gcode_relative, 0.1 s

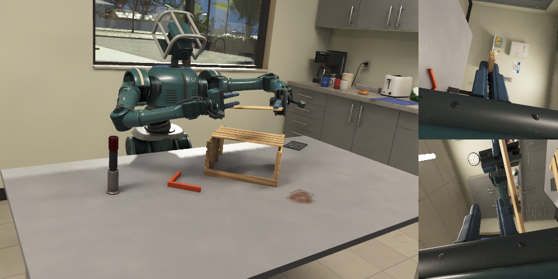R 540 11 337, 0 98 17, 0 17 -98, 25. L 643 142 314, 59 -80 -14, 0 -18 98, 5. Base. Camera 1719 -911 589, -79 54 -28, 54 83 8

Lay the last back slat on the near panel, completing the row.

T1 G91 G1 X1.7 Y-1.3 Z-9.7 A0.0 B0.0 C-0.5 S25.5
T2 G91 G1 X1.0 Y-1.3 Z-3.5 A0.1 B0.0 C-0.5 S0.5
